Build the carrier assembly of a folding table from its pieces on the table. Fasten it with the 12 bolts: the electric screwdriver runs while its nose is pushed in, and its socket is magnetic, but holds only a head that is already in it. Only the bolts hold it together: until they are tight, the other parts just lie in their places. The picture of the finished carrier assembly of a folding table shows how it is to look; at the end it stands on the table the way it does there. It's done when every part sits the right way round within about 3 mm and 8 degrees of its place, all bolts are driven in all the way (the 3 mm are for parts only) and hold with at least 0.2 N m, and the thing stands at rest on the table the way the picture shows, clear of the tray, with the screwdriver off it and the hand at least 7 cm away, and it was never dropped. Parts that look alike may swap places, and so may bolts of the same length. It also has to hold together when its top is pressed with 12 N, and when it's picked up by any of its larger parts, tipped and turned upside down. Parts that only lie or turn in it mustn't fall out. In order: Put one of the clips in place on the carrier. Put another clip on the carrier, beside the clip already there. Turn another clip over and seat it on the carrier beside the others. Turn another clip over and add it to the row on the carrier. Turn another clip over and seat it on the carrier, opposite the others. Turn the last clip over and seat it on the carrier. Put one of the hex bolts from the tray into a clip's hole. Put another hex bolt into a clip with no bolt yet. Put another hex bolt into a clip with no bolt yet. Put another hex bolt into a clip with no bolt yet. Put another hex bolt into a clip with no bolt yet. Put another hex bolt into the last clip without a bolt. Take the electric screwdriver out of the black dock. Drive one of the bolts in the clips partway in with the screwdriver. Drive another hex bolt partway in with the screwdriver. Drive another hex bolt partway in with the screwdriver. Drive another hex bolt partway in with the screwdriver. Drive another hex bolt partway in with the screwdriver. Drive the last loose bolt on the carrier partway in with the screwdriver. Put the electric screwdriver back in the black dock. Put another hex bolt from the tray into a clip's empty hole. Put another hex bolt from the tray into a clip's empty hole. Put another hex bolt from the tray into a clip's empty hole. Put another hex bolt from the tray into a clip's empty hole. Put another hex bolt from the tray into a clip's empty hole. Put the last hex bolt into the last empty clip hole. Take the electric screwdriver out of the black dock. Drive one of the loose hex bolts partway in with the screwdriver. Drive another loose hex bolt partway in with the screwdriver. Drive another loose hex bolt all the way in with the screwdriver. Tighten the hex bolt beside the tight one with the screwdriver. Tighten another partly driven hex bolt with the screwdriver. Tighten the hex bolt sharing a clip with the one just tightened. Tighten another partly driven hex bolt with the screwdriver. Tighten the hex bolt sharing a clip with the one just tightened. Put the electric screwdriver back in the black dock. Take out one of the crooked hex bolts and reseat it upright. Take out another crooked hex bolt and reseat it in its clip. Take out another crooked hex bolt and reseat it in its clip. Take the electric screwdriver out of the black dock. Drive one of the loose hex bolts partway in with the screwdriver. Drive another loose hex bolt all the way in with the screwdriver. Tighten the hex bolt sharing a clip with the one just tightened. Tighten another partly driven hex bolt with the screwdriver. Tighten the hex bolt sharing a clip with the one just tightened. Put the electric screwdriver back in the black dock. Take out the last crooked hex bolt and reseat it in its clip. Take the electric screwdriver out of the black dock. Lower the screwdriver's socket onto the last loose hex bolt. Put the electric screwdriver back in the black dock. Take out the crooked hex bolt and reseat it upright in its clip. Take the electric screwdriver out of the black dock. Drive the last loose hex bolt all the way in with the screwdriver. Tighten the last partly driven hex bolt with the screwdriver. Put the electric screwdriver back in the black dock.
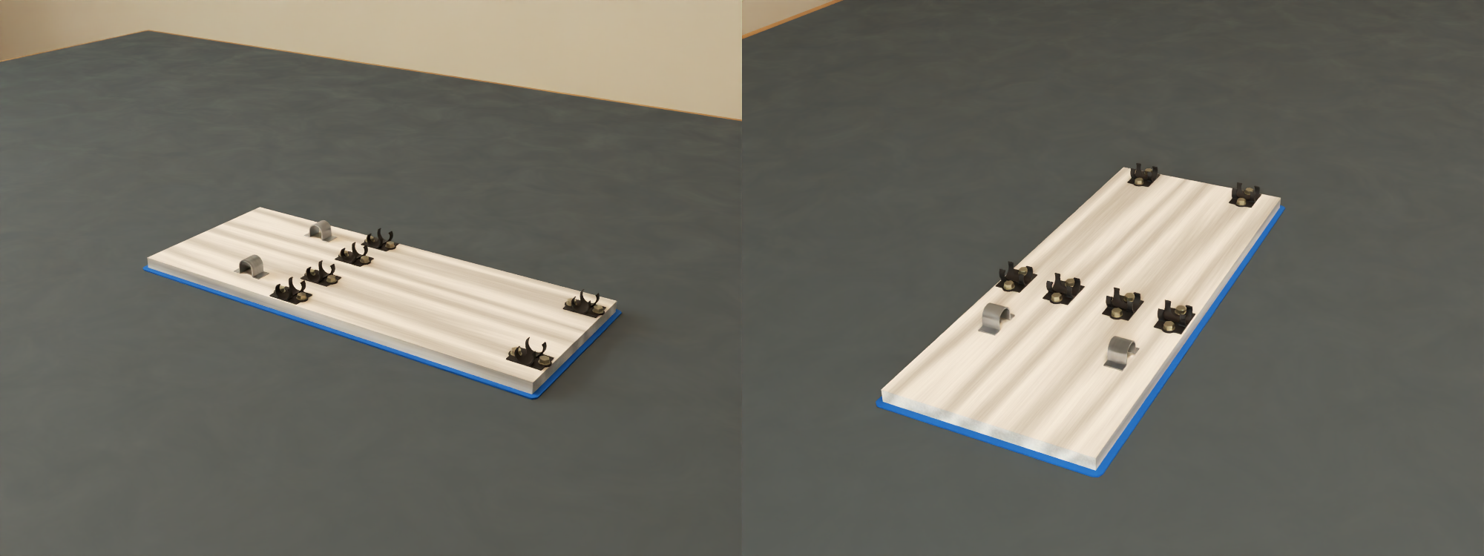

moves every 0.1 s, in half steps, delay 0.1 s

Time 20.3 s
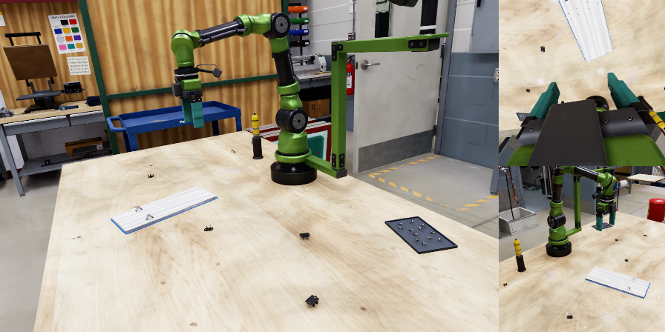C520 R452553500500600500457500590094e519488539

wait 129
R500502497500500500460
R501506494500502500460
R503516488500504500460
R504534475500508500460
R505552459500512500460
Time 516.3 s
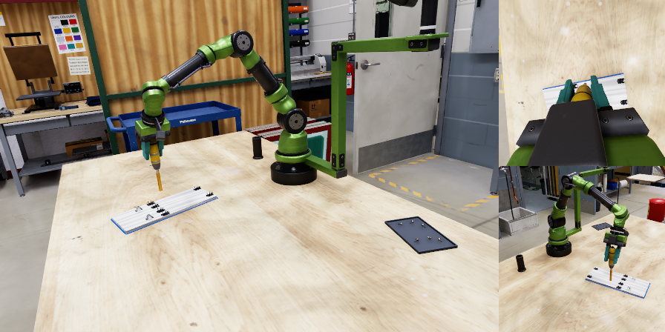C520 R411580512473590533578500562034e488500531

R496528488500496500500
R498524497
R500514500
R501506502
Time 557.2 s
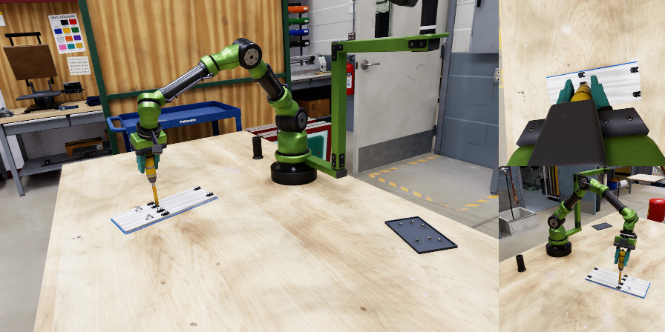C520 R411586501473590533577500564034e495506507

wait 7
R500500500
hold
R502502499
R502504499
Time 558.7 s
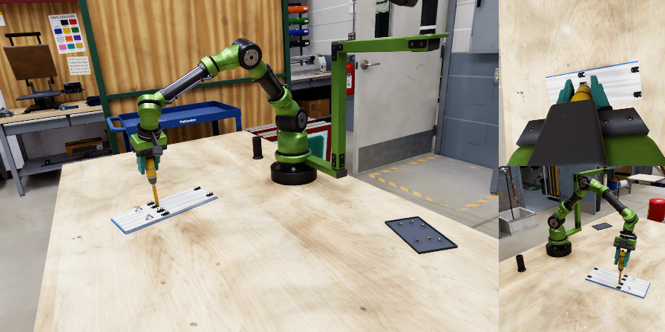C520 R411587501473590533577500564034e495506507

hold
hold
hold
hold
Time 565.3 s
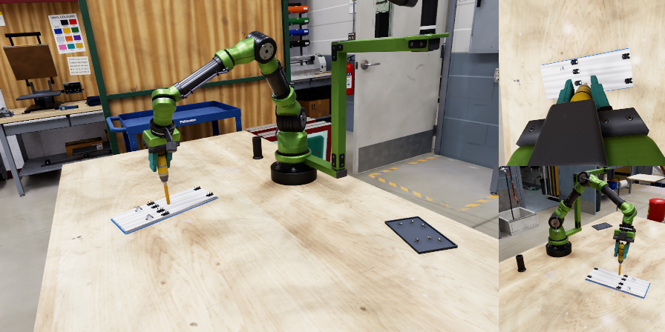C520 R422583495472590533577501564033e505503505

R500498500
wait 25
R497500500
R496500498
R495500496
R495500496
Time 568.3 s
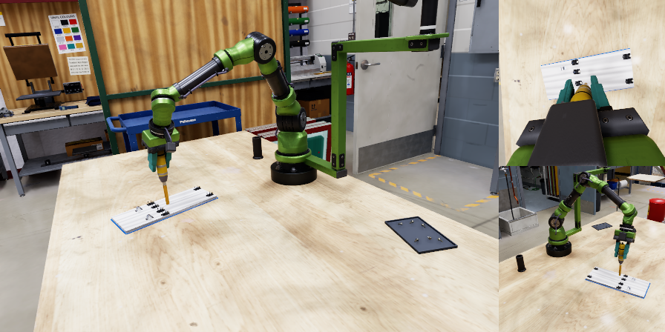C520 R421583495472590533577501564033e505503504

R496502498
R496502498
R493500497
R493500497
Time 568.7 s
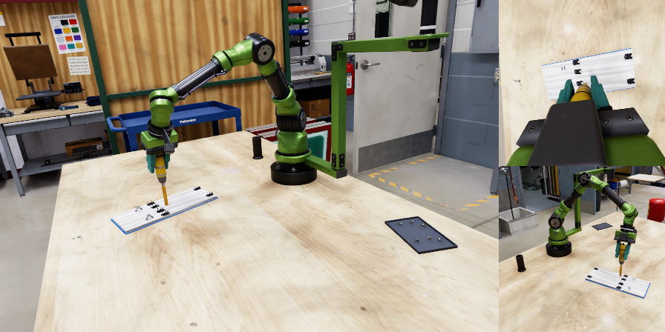C520 R420584494472590533577501564033e504504504

R496500498
R496500498
R496500498
R494502499
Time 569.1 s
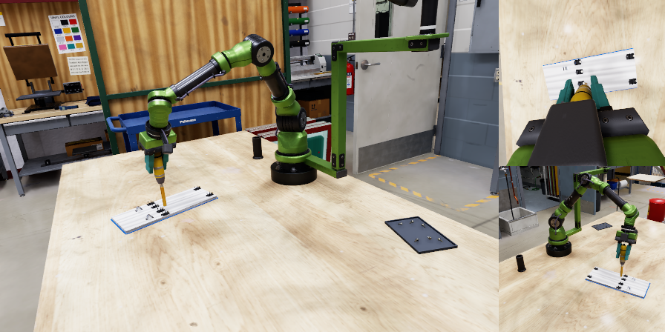C520 R419584494472590533577501564033e503505503

R493500497
R495500496
R496500498
R496500498
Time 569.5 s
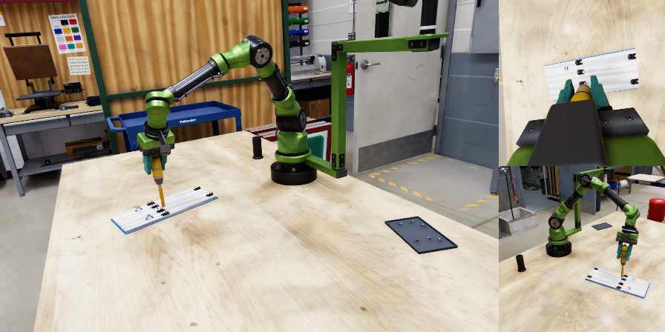C520 R418584493472590533577501563033e502505503

hold
R499500498
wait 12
R500498500
R500498500500496500500
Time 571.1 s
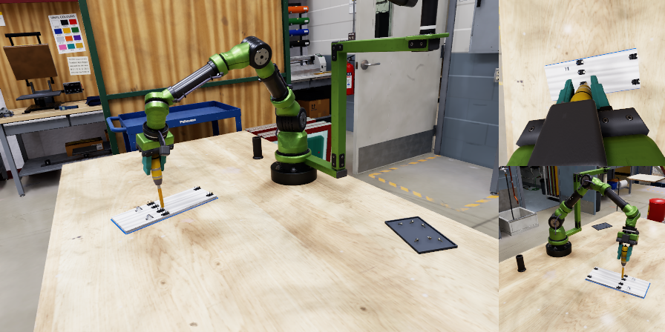C520 R418585493472590533577501564033e502506502

hold
R500498500
hold
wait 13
R500498500500504500500
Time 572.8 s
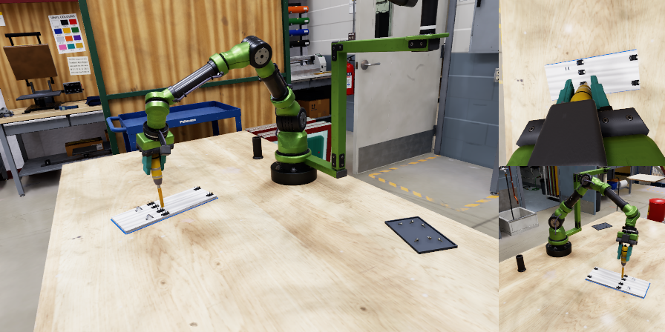C520 R418584493471590532576501565033e502505503

R500500500500506500500
R500500500500506500500
R503500500500506500500
R503498500500506500500
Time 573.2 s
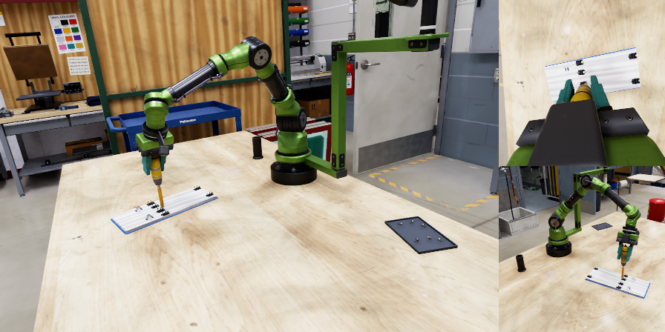C520 R418584493473590533579501561033e501506502

hold
hold
R500500500
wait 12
R500498500500502500500
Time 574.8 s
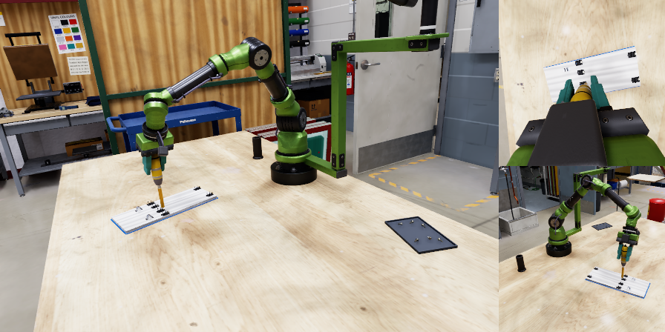C520 R418585493473590534580501560033e501506502

R500498500500504500500
R500498500500504500500
hold
R500498500
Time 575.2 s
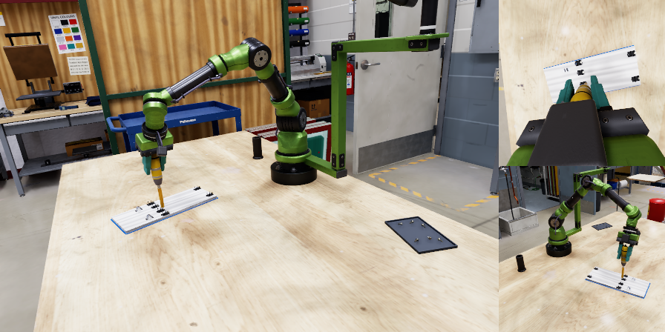C520 R418584493474590535581501558033e501507501

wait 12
R500502500
R500506500
R500508500
R500506500
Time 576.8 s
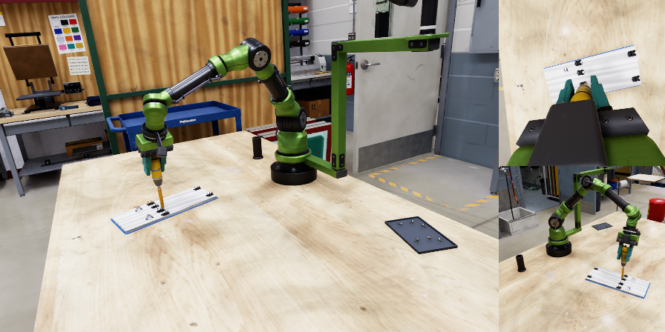C520 R418586493474590535581501558033e501507501

hold
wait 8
R500500500
hold
R501502502
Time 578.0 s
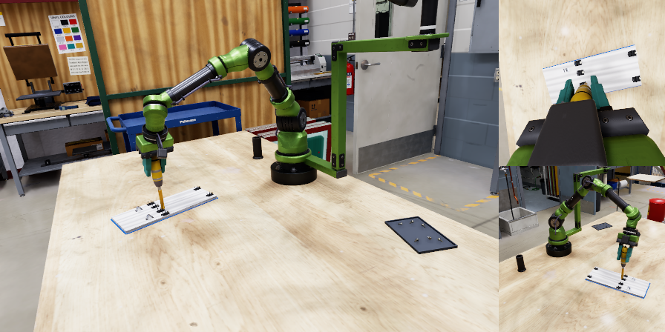C520 R418586493474590535581501559033e501507501

R501504502
R500508500
R500510500
R500510500
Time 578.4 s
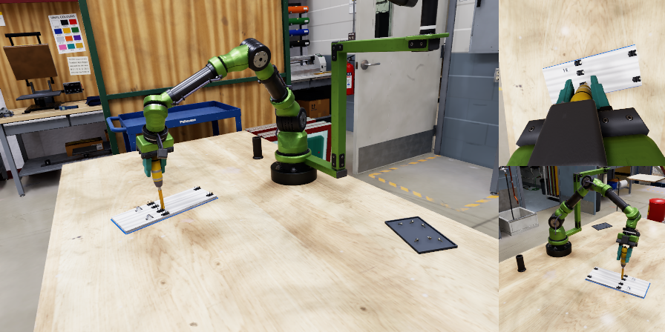C520 R418586493474590535581501559033e501507501

hold
hold
hold
hold
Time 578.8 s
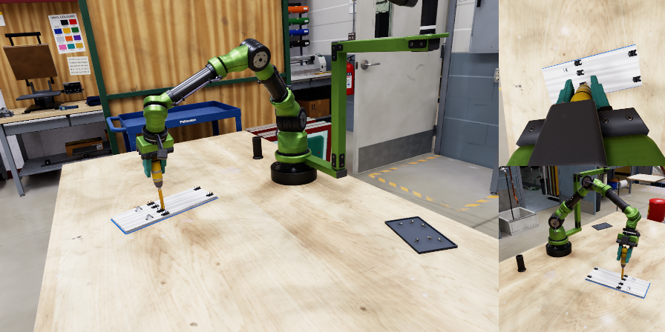C520 R418587493474590535581501559033e501507501

hold
hold
hold
hold
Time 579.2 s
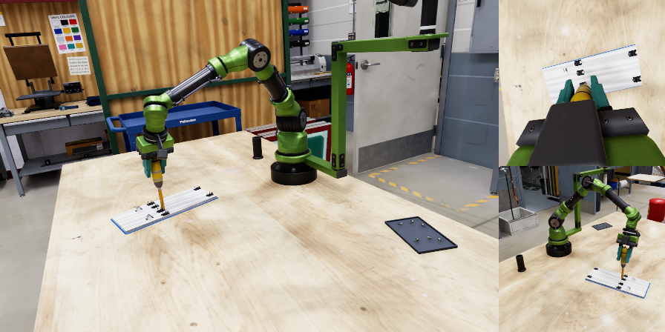C520 R418587493474590535581501559033e501507501

hold
hold
R500504500
R500502500
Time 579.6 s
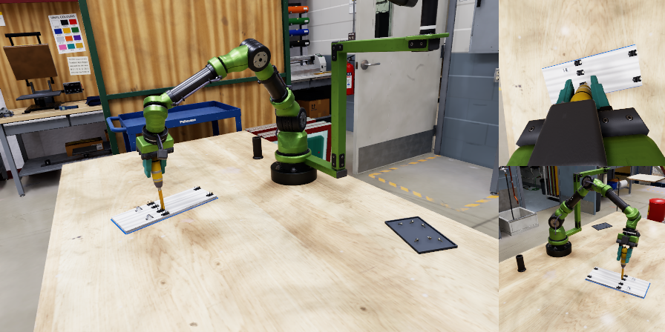C520 R418587493474590535581501559033e501507501

R500500500
R501500502
R501500502
hold
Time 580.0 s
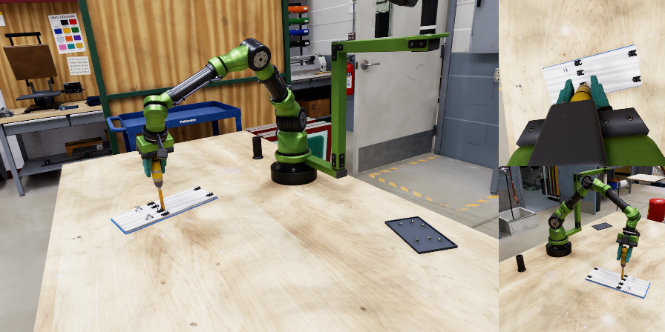C520 R418586494474590534581501559033e501507501

R500500500
hold
hold
hold
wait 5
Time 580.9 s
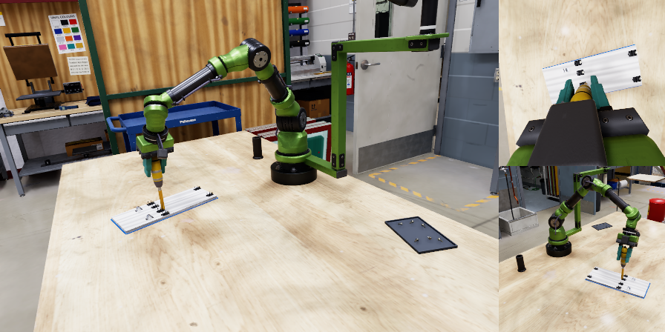C520 R418586494474590534581501558033e501507501

hold
hold
hold
hold
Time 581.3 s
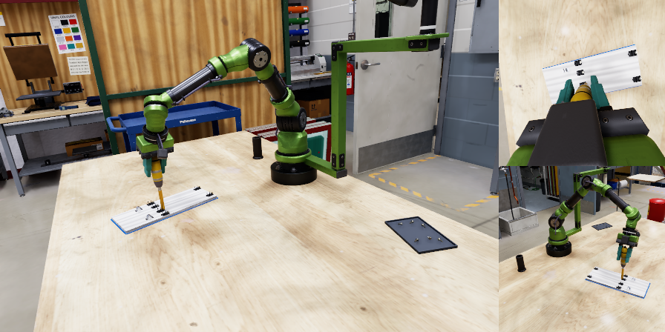C520 R418586494474590534581501558033e501507501

hold
hold
hold
hold
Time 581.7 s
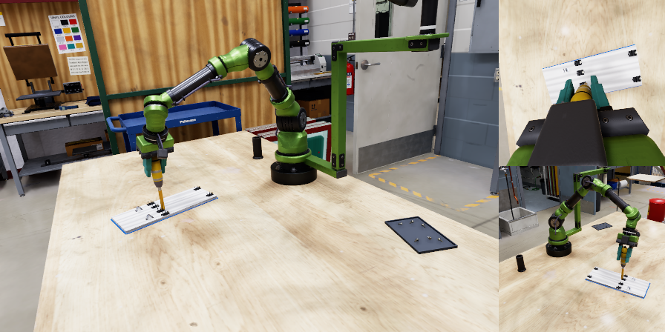C520 R418586494474590534581501558033e501507501

hold
hold
hold
hold
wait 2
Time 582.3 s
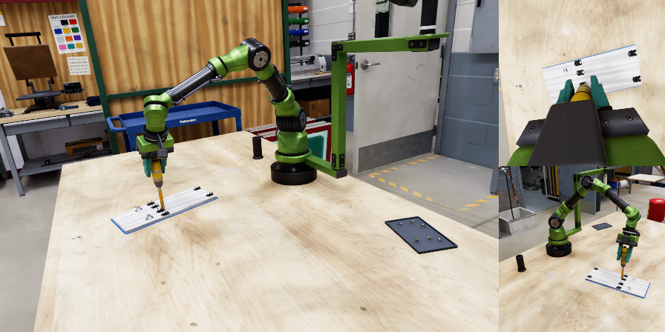C520 R418586494474590534581501558033e501507501

hold
hold
hold
hold
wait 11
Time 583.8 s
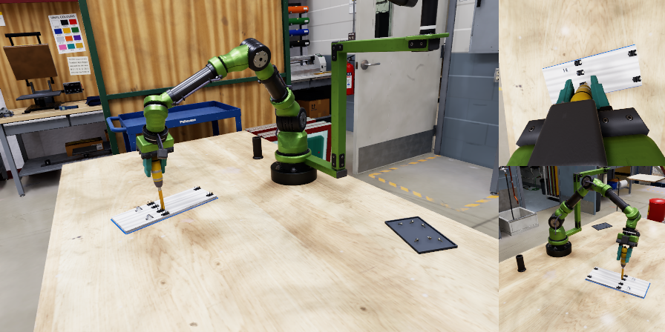C520 R418586494474590534581501558033e501507501

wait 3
R501500502498500501500
R502500503498500504500
R506500505495500506500
R511500509491500511500
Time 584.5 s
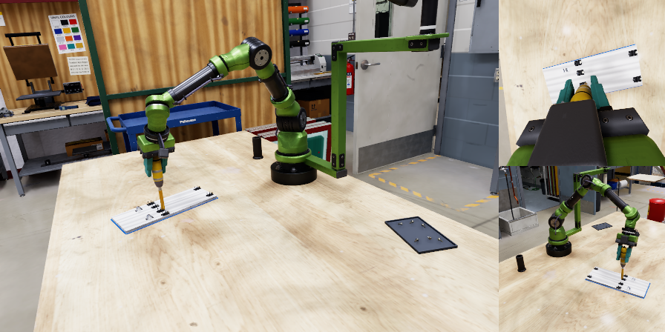C520 R419586494472590532581505558033e502505502

R514502512489500515500
R517504513487500517500
R518504514486500518500
R518506514486500518500
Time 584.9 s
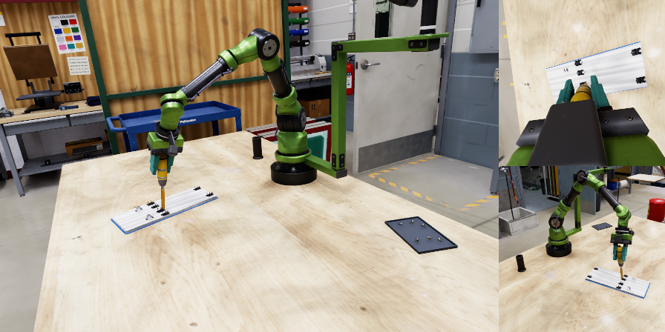C520 R422587497460589523579520557033e510499508

R516508515486502518500
R516508515486502518500
R515508514486500515500
R514508512488500514500
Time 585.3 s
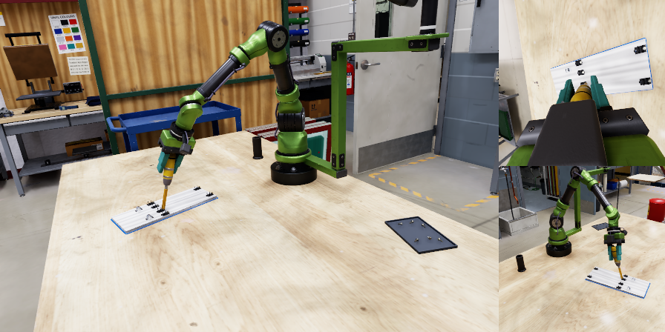C520 R426588500449585514576537554033e516495513

R509508509493500510500
R506506505495500506500
R502502503
R500496500
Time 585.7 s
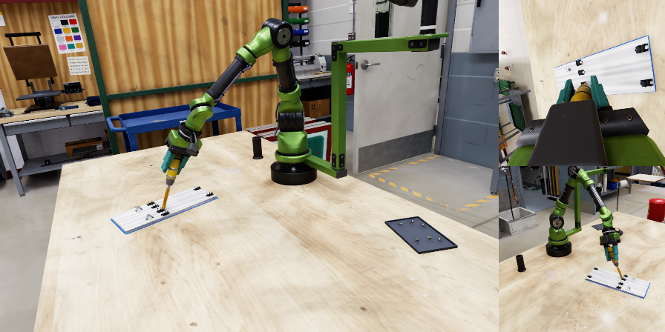C520 R428589502444582510573544552033e519494514

R500488500
R500480500
R499478498
R499480496503500498500
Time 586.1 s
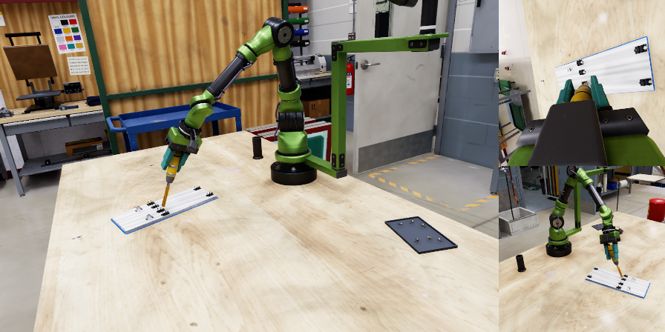C520 R428586501445583510573543552033e519493516

R500486490507500493500
R499490481512498486500
R498492474518496480500
R500492466521494478500
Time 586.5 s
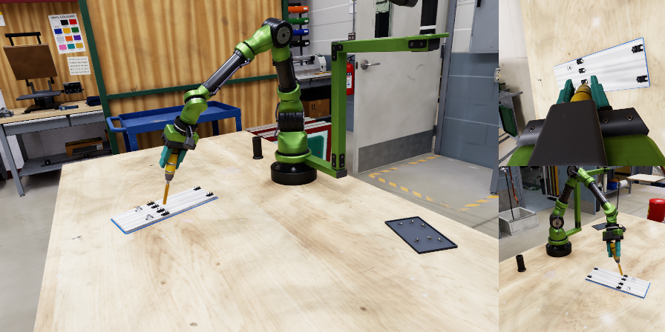C520 R427584498453586517576531557033e517495514

R500494463521494475500
R500496466521496475500
R501498470518496477500
R500498476513496483500
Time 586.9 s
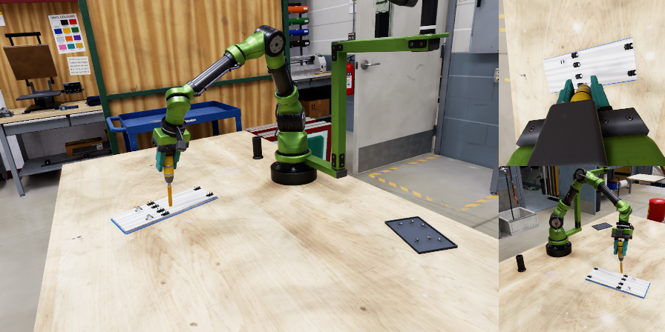C520 R428583491468590529578507563033e510501505

R499500486507498490500
R498500494
hold
R500498500500500500500
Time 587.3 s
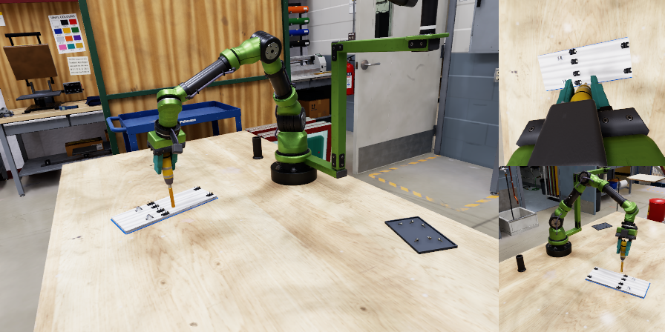C520 R427583489472591532577501563033e508503503

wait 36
R499500498
R496500498
R495500496
R496502498
